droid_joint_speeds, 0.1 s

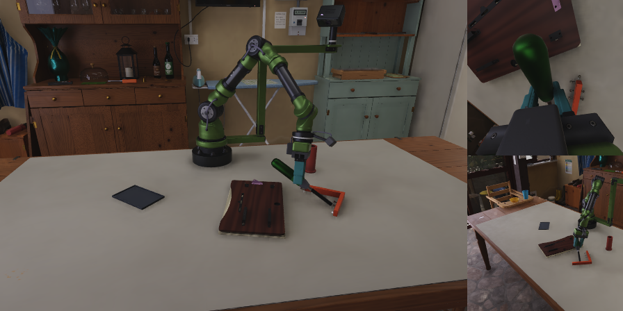R joints -65 35 -33 102 -4 49 136, 381 249 69, 22 -11 -97, -86 45 -24, 32. Camera 1257 -93 507, -92 14 -36, 15 99 0

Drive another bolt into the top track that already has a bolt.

[-0.01, 0.03, 0.00, -0.04, 0.01, 0.02, 0.00, 0.76]
